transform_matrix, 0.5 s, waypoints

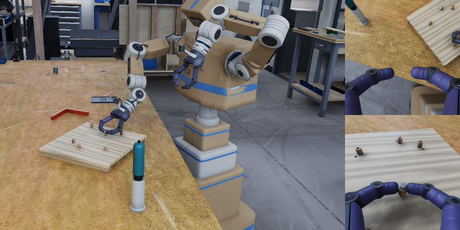R 611 53 807, 82 30 -48, 34 -94 0, 9, tips 0 -13 129, 0 13 130. L 428 322 1057, 53 0 -85, 0 -100 0, 23, tips 0 20 130, 0 -19 131. Base. Camera 1189 1385 1440, -53 -77 -35, -83 55 5
right matrix: 0.453 0.341 0.824 0.611 0.160 -0.940 0.301 0.053 0.877 -0.005 -0.480 0.807; gripper: 0.009; thumb: 0.000 -0.013 0.129; index: 0.000 0.013 0.130
left matrix: 0.848 0.001 0.531 0.428 0.003 -1.000 -0.002 0.322 0.531 0.003 -0.848 1.057; gripper: 0.023; thumb: 0.000 0.020 0.130; index: 0.000 -0.019 0.131
base: 0.000 0.000 0.000

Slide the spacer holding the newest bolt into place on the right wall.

right matrix: 0.453 0.341 0.824 0.611 0.161 -0.940 0.301 0.053 0.877 -0.004 -0.480 0.797; gripper: 0.007; index: 0.000 0.011 0.129
left matrix: 0.848 0.001 0.531 0.428 0.002 -1.000 -0.001 0.322 0.531 0.002 -0.848 1.057
base: 0.000 -0.001 0.000
